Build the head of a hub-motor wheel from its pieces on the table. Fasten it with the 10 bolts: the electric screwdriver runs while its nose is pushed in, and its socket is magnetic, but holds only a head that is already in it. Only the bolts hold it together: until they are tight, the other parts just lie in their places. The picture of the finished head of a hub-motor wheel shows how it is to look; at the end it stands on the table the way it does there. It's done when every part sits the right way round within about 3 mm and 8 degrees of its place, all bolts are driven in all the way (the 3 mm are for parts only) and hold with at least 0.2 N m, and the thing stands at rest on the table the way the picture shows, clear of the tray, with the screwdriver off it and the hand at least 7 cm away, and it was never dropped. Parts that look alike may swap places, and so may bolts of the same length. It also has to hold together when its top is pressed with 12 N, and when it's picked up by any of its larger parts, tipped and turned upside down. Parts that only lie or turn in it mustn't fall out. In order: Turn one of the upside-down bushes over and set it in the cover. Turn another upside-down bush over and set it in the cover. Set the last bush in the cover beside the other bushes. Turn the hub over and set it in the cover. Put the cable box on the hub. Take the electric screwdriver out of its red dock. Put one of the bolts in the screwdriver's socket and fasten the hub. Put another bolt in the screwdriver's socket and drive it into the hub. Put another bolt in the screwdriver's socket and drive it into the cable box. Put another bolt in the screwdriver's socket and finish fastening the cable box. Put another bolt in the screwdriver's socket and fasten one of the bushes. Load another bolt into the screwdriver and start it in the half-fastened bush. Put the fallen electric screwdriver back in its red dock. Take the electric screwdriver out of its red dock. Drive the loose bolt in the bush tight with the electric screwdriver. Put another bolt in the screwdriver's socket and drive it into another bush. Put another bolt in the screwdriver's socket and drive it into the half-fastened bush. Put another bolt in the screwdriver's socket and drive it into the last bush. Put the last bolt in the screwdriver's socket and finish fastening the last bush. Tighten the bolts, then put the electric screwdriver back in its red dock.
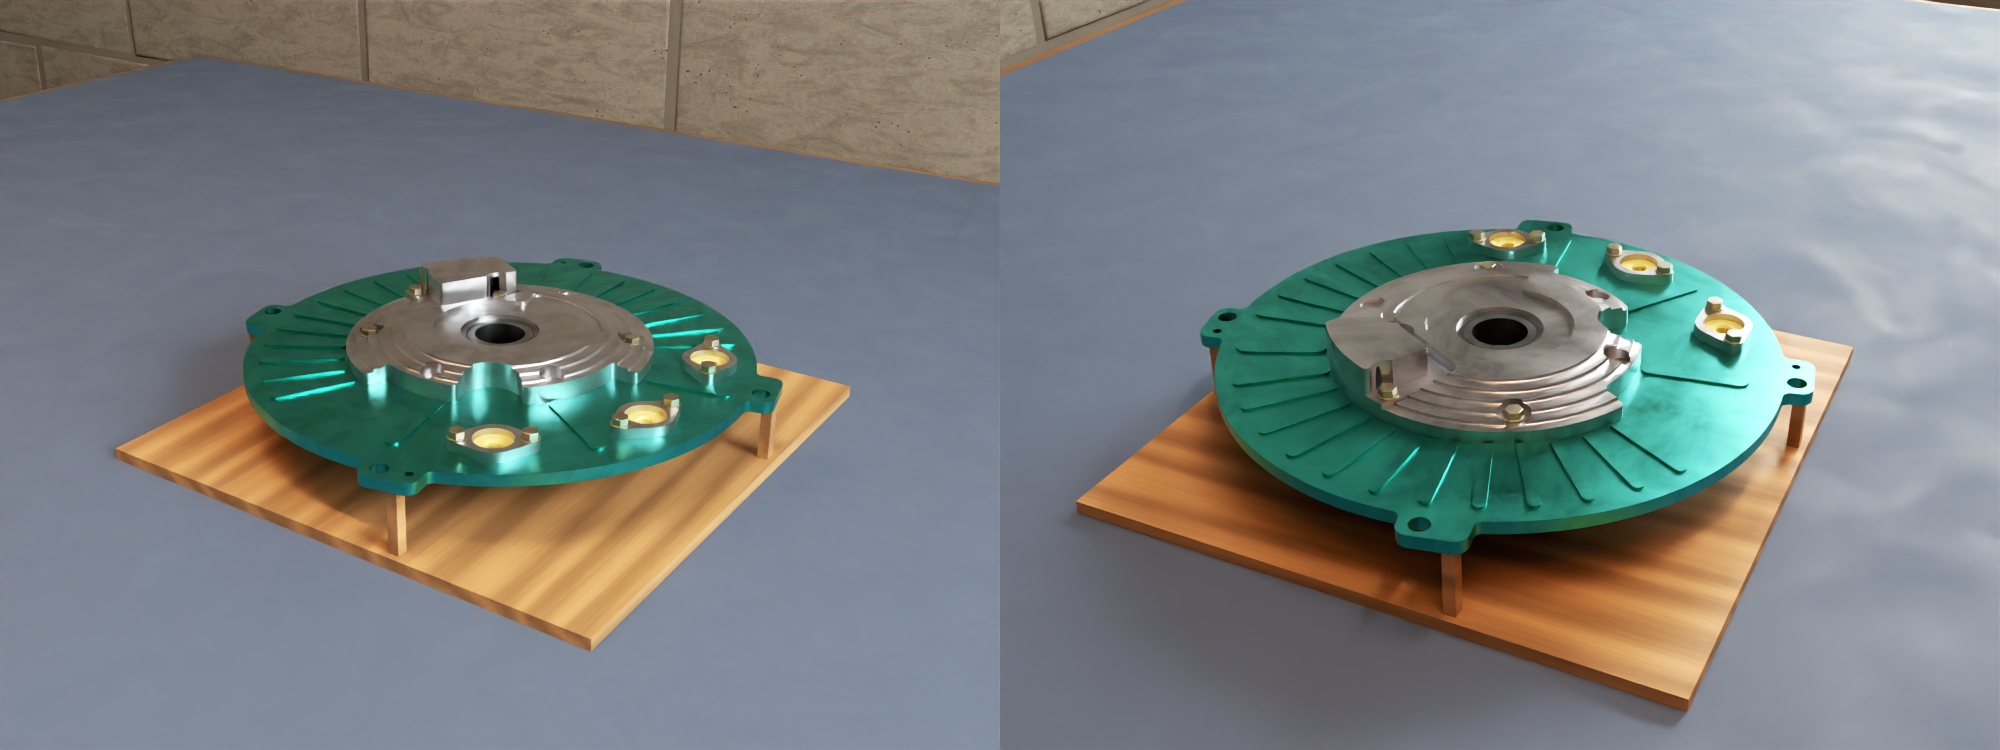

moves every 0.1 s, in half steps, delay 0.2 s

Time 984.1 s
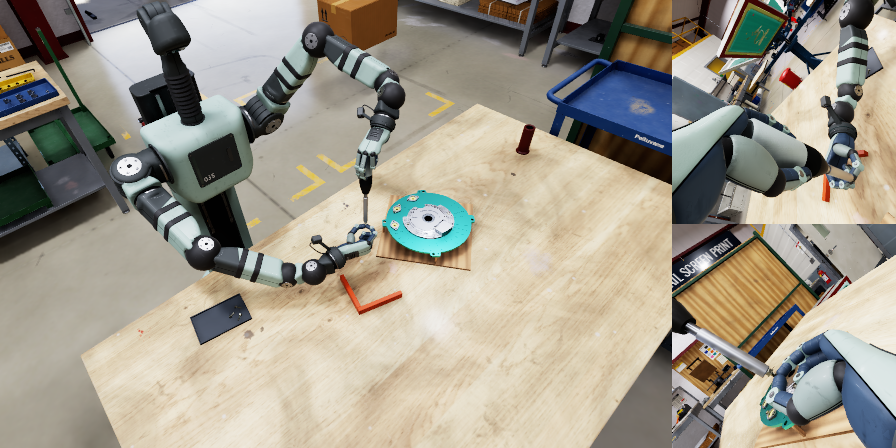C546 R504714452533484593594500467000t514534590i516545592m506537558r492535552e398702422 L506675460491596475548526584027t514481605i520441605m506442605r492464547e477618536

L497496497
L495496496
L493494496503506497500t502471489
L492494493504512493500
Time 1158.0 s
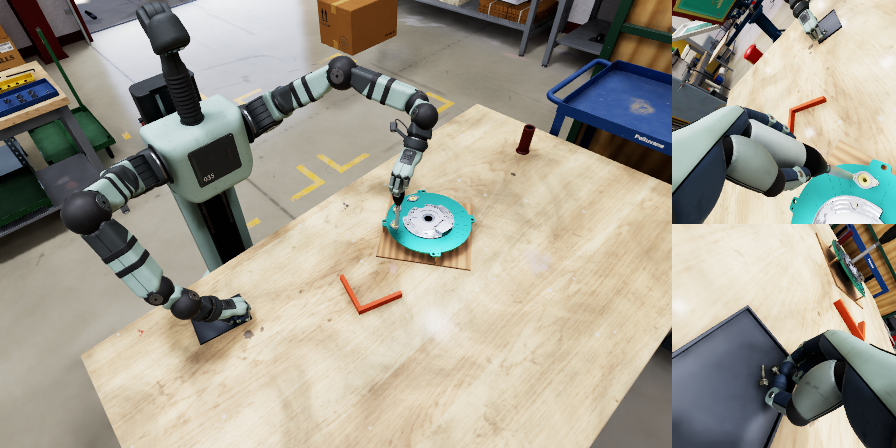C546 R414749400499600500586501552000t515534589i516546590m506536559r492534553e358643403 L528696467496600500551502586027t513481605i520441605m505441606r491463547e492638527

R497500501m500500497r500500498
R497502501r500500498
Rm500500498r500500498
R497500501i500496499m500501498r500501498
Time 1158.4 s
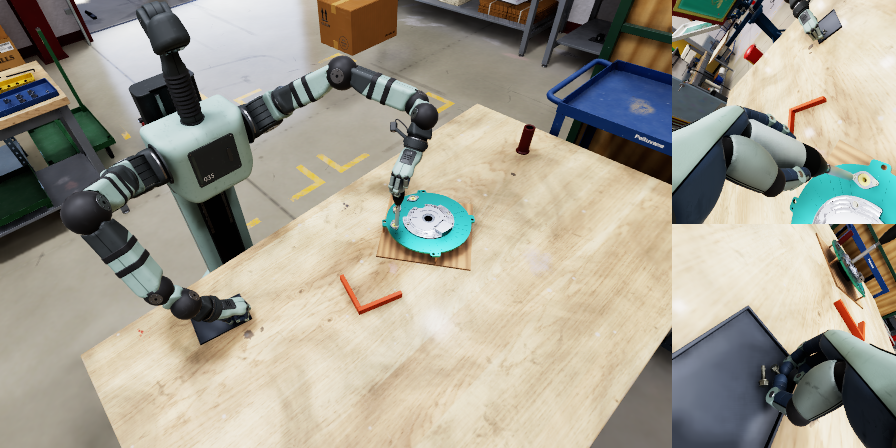C546 R414749400499600500586501552000t515534589i516546590m506536556r492534551e358643403 L528696467496600500551502586027t513481605i520441605m505441606r491463547e492638527

hold
Rr500501499
Rr500501499
Rt501504499
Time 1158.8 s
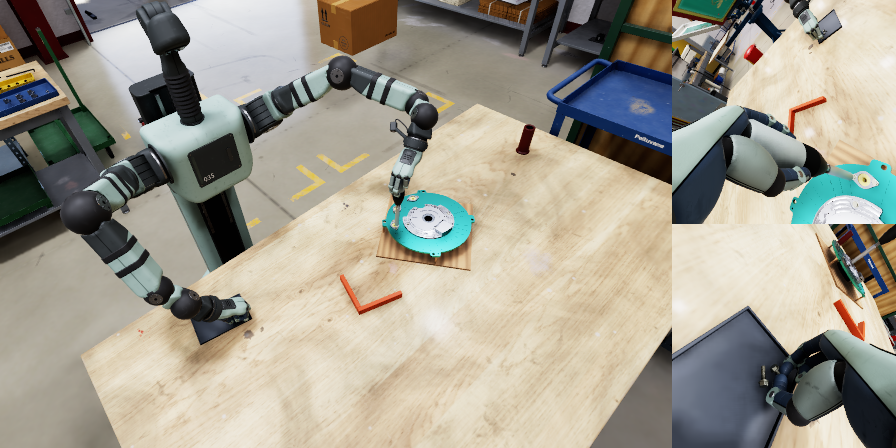C546 R414749401499600500586501552000t515534589i516546590m506537553r492535548e358643403 L528696467496600500551502586027t513481605i520441605m505441606r491463547e492638527

hold
Ri501496498e529496507
Rt501508496i502493496
Ri502492495
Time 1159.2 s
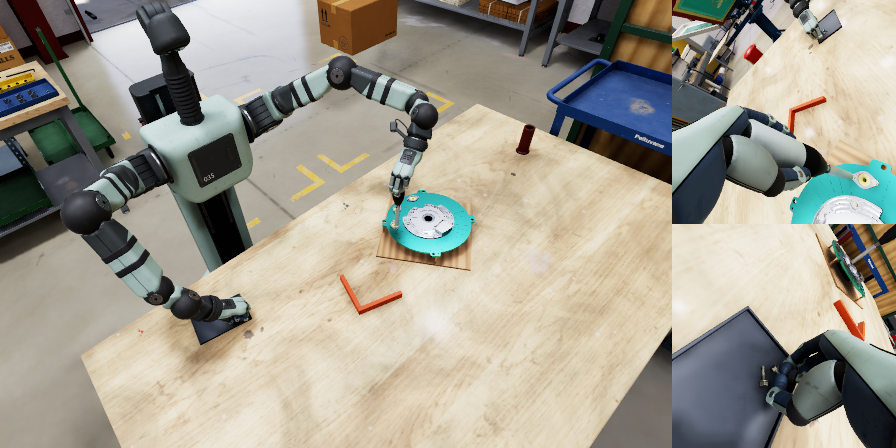C546 R414749401499600500586501552000t515534589i516546590m506537553r492536547e358643403 L528696467496600500551502586027t513481605i520441605m505441606r491463547e492638527

Rt501509495i501491495
Rt501508496
Rt502505498i498495498
Rt503502500i500497499m500500501r500500501
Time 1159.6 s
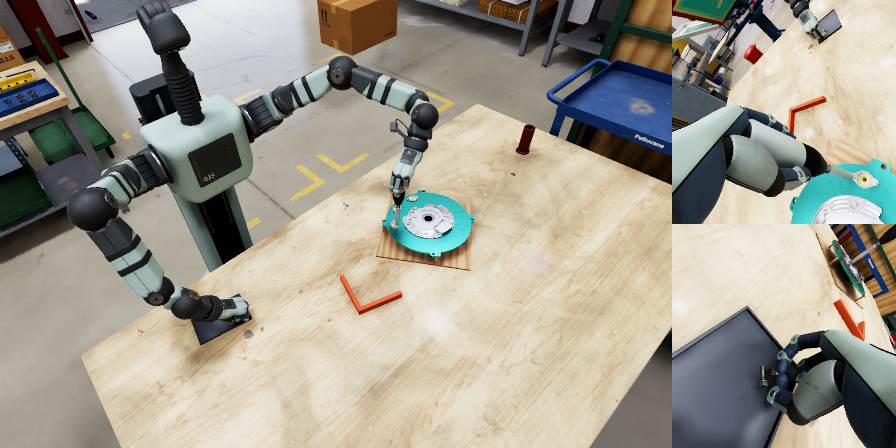C546 R414749401499600500586501552000t514535589i519545590m506537553r492536547e362642404 L528696467496600500551502586027t513481605i520441605m505441606r491463547e492638527

Rm500500502
Rr500499502
Rt502502500i499498499m500500503r500499502
Rr500499502
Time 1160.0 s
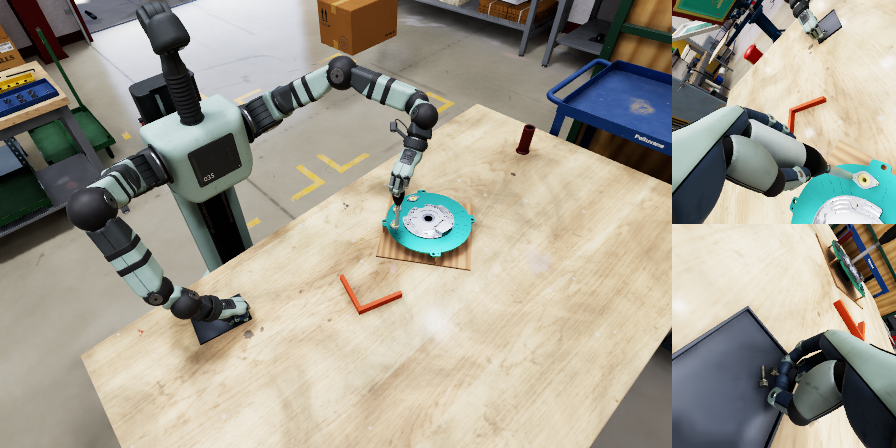C546 R414749401499600500586501552000t514535589i517546591m506537554r492536548e362642404 L528696467496600500551502586027t513481605i520441605m505441606r491463547e492638527

Rr500500502
Rm500499501
Rr500500501
hold
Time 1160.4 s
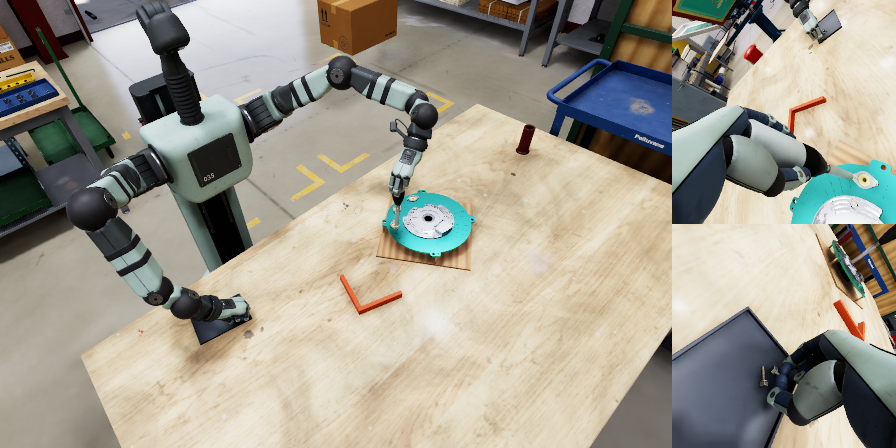C546 R413749401499600500586501552000t514534589i516546591m506537557r492535551e362642404 L528696467496600500551502586027t513481605i520441605m505441606r491463547e492638527

hold
Li497515495
hold
Rt500501500i500499500
Rt500499500i500501500 Li498514496
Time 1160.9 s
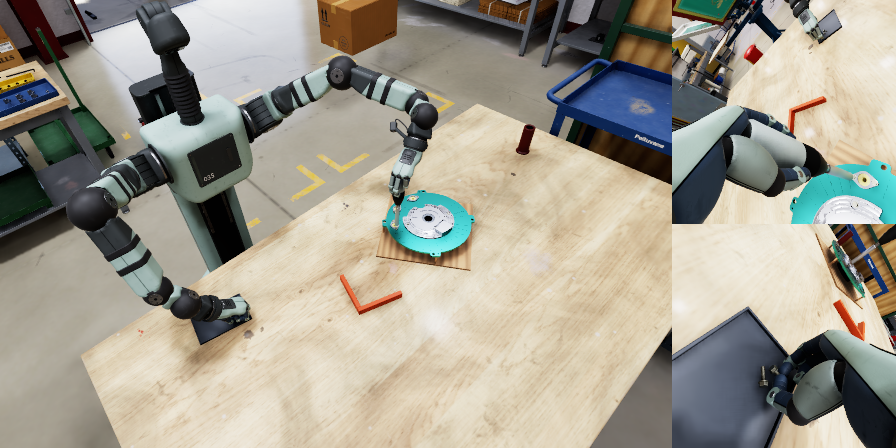C546 R413749401499600500586501552000t514534589i516546591m506536557r492535551e362642404 L528696467496600500551502586027t513481605i520441605m505441606r491463547e492638527

hold
Rt500499500
Rt500499500i499502501
Rt500497500i499504501
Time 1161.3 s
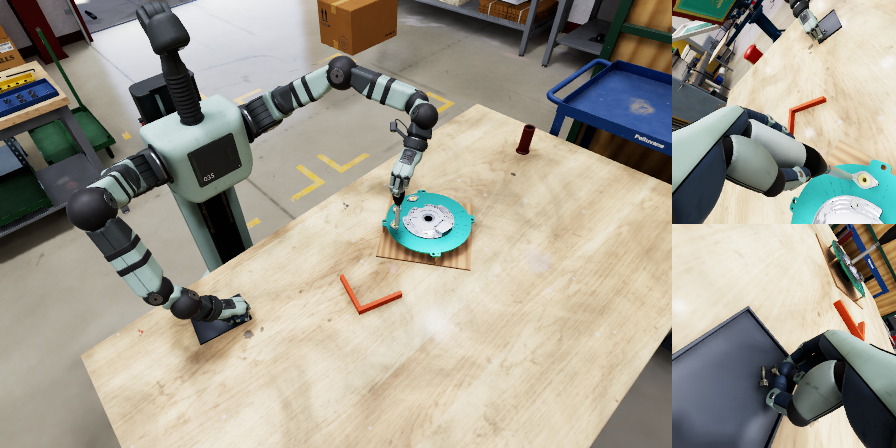C546 R413749401499600500586501552000t514533590i516546590m506536557r492535551e362642404 L528696467496600500551502586027t513481605i519441605m505441606r491463547e492638527

Ri499505501
hold
Ri499504501
hold
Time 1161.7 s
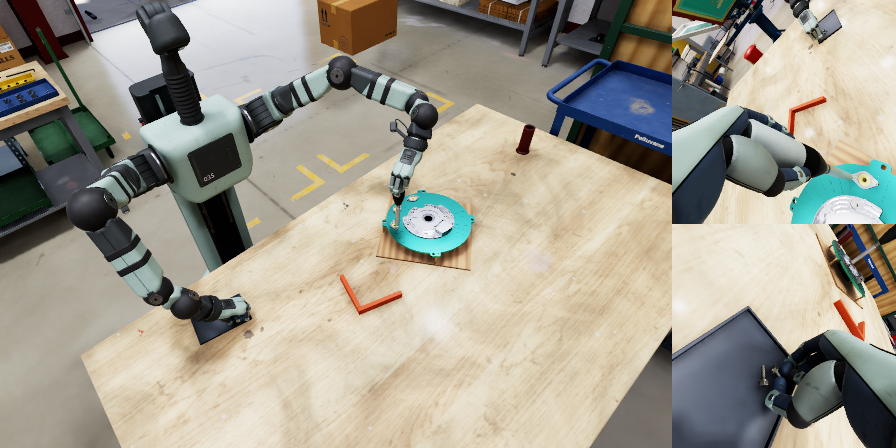C546 R413749401499600500586501552000t514531589i516548590m506536557r492535551e362642404 L528696467496600500551502586027t513481605i519441605m505441606r491463547e492638527

R497498501
R499496502i499502502
R500488500
R500482500
R497480501i500499500m500500502r500500501
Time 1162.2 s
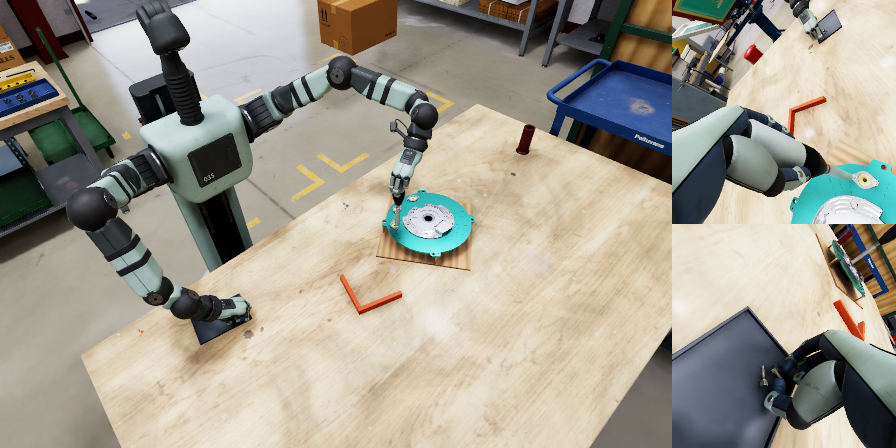C546 R414749401499600500586501552001t514530589i515551591m506536557r492535551e362642404 L528696467496600500551502586027t513481605i519441605m505441606r491463547e492638527

R497480501t500499501m500500503r500499503
R498484499m500500504r500499503
R500488500t500499501
Rm499500502r500500502
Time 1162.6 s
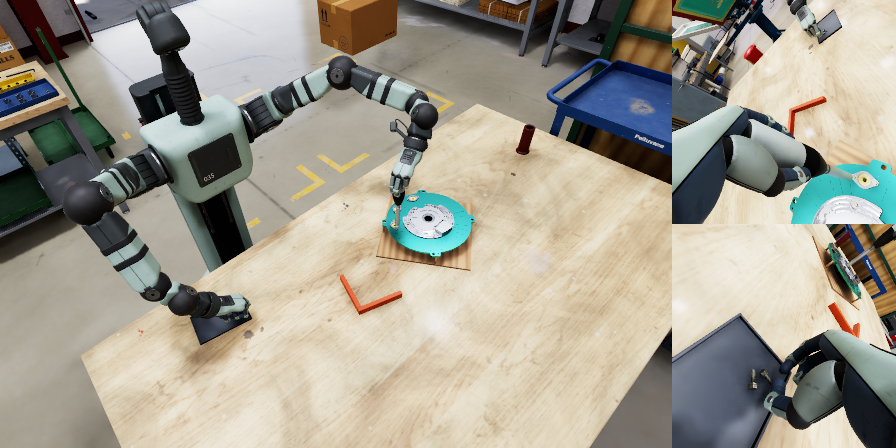C546 R414744400499600500586501552002t514529590i515551592m506536560r492534554e360638405 L528696467496600500551502586027t513481605i519441605m505441606r491463547e492638527

Rt500499500 Lt502471490
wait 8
Lt501471490
hold
R497500501500494500500
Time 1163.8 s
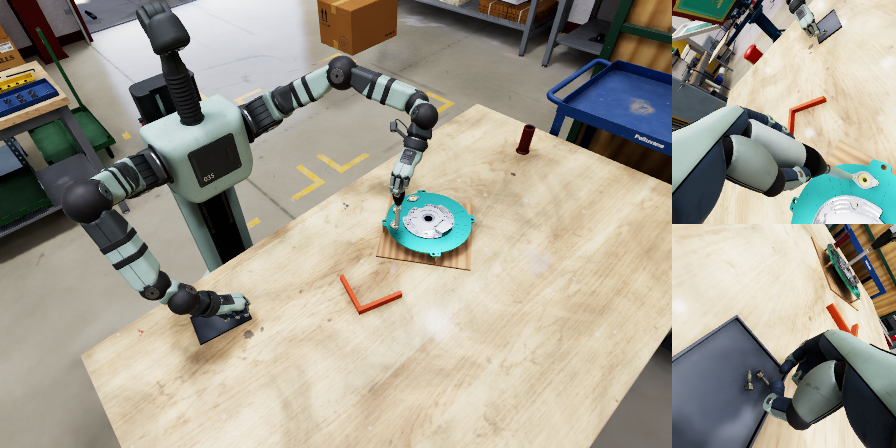C546 R414744400499600500586501552003t514528590i515551592m505536562r492534556e360638406 L528696467496600500551502586027t513481605i519441605m505441606r491463547e492638527

R497502503500488500500
R496504505499480497500 Li499514496
R494506504499474497500
R496510505500472500500
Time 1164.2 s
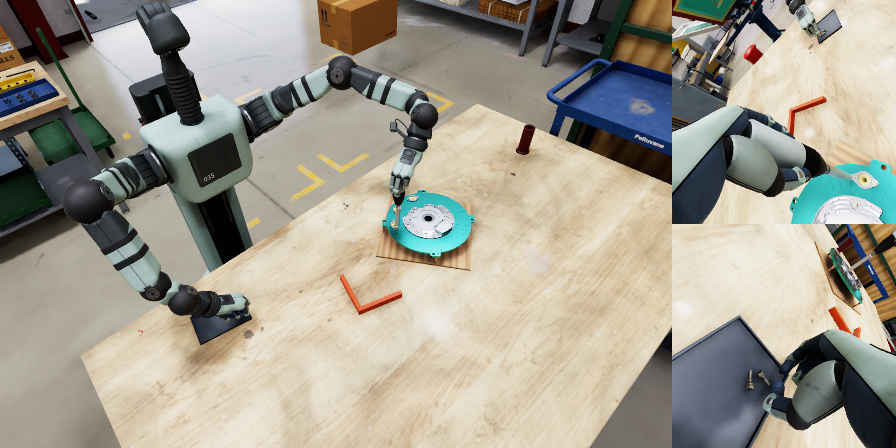C546 R414744401499600500583501556003t514528590i515551592m505536562r492534556e361638406 L528696467496600500551502586027t512481605i519441605m505441606r491463547e492638527

R499512504500472500500
R497512503500482500500
R495512503500492500500
R496510501
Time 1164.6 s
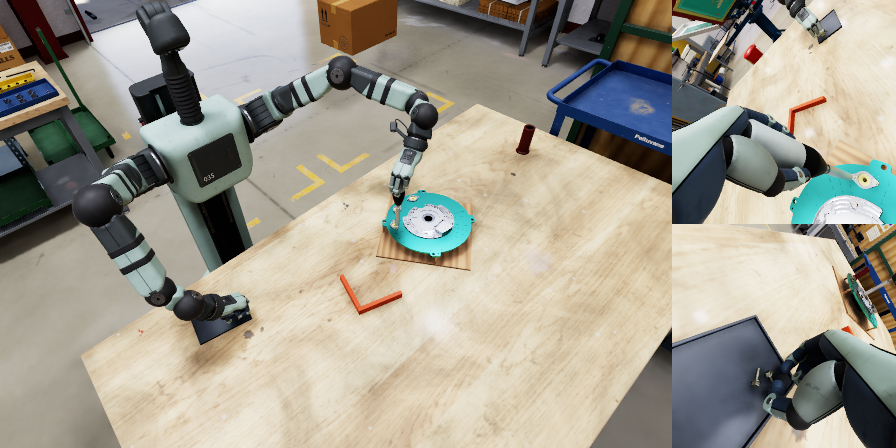C546 R413746401500600499570501572003t514528590i515551592m505536562r492534556e365641405 L528696467496600500551502586027t512481605i519441605m505441606r491463547e492638527

R498508499
hold
hold
R497500501
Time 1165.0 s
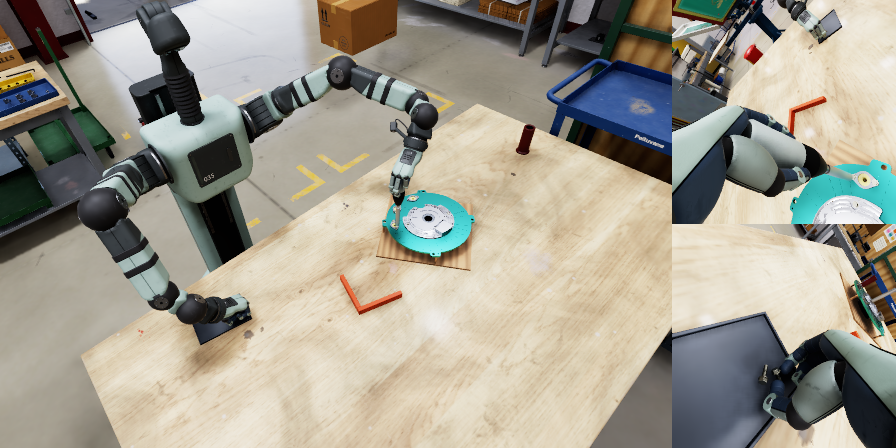C546 R413749401500600500567501574002t514528590i515551591m505536562r492534556e367643404 L528696467496600500551502586027t512481605i519441605m505441606r491463547e492638527

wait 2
Rt501501500i500499500
Rt501504499i501497499m500501499r500500499
Rt501506498i501495498m500500497r500500497
R497502501t501506497i501494497
Rt500504498i500496498m500500497r500500498
Rt500503499i500497499m500500497r500500498
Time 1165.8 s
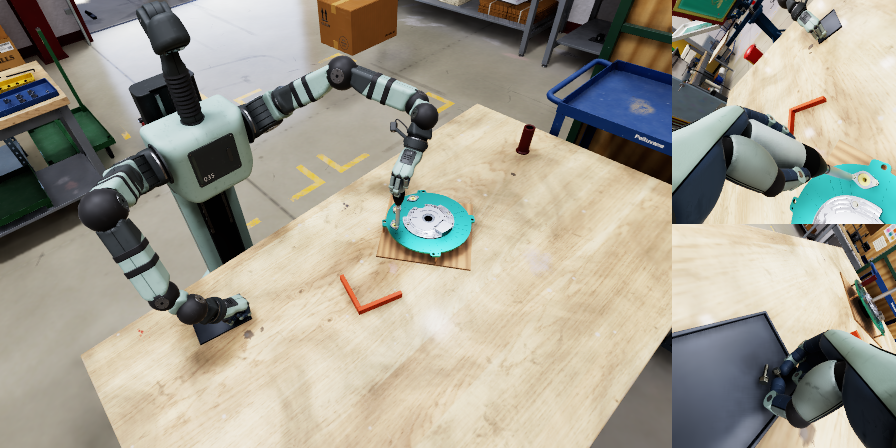C546 R413749401500600499567501574000t515532589i516547590m505536560r492534554e367644404 L528696467496600500551502586027t512481605i519441605m505441606r491463547e492638527

Rr500500498
R497500501t500504499i500496499m500500497r500500498
Rr500500498
R498502499t500503499m500500498r500500498
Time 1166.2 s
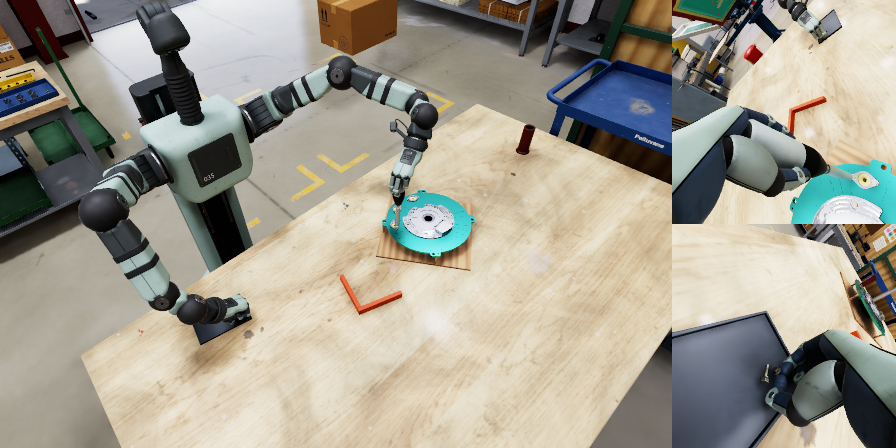C546 R413749402500600499567501574000t515533589i516546590m505536557r492534552e367644404 L528696467496600500551502586027t512481605i519441605m505441606r491463547e492638527

Rt501504498i501496498m500501498r500500498
Rr500501498
R498500499
Rm500501499
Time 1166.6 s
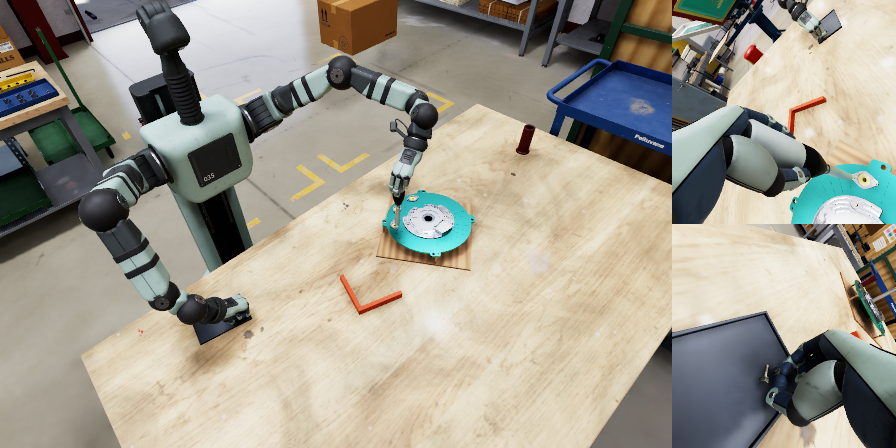C546 R413749402500600500567501574000t515534589i516546590m505537554r492534549e367644404 L528696467496600500551502586027t512481605i519441605m505441606r491463547e492638527

Rr500501499
hold
Re520502504
Rt501507497i501493497 Lt502471490
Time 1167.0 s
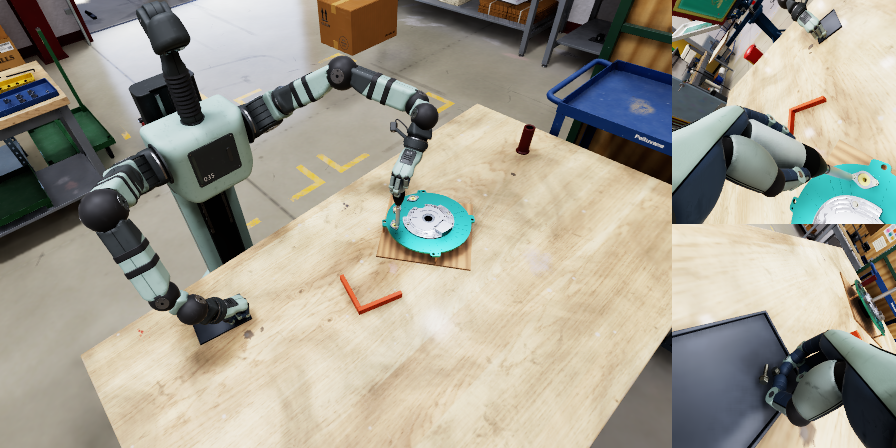C546 R413749401500600500567501574000t515534589i516546590m505538553r492535548e367644404 L528696467496600500551502586027t512481605i519441605m505441606r491463547e492638527

Rt501509496i501491496
hold
R496502501t500507497i500493496
Rt501506497
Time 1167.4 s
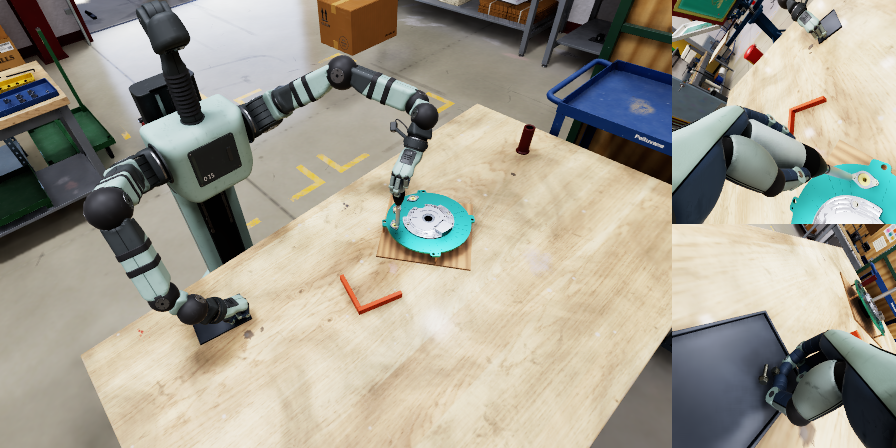C546 R414749401500600499567501574000t515534589i517545591m505538553r492536547e369643405 L528696467496600500551502586027t512481605i519441605m505441606r491463547e492638527

Rt502503499i498496498m500499501r500500501
Ri500497498m500499502r500500502
Rt503502500m500499503r500499502
Ri500498498m500500503r500499502
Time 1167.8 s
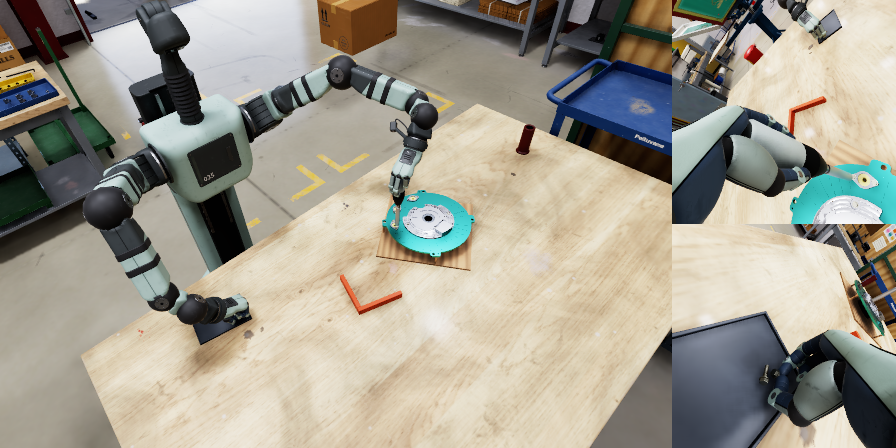C546 R413749402500600499567501574000t513534589i516545591m505538553r492536548e369643405 L528696467496600500551502586027t512481605i519441605m505441606r491463547e492638527

Rt502502500m500500503r500499502
hold
hold
Rt501503499i501496498
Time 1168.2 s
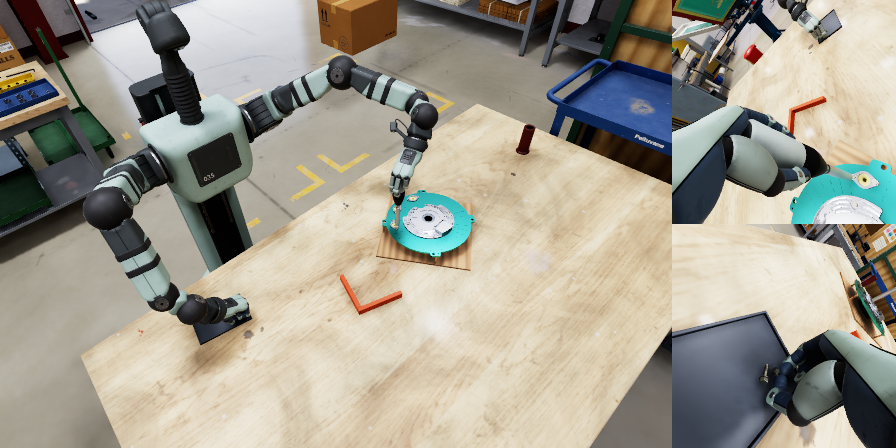C546 R413749401500600499567501574000t515534589i516546590m505537557r492535550e369643405 L528696467496600500551502586027t512481605i519441605m505441606r491463547e492638527

Rt501504499
Ri501495498m500500499
Rt501505498r500500499
Ri501494497r500501499
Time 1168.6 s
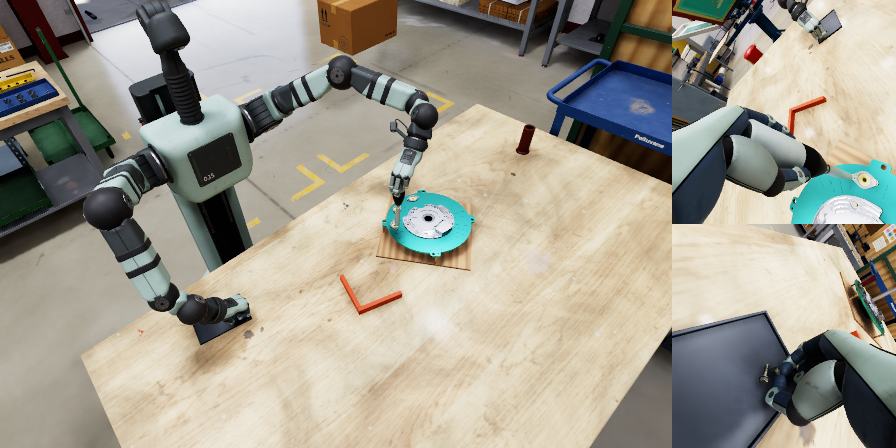C546 R413749401500600499567501574000t515534589i516546590m505537557r492534551e369643405 L528696467496600500551502586027t512481605i519441605m505441606r491463547e492638527

Rt501506497m500500499
Rt501507496i501493496r500501499
Rm500500498
Rt501508497i501492496r500500499
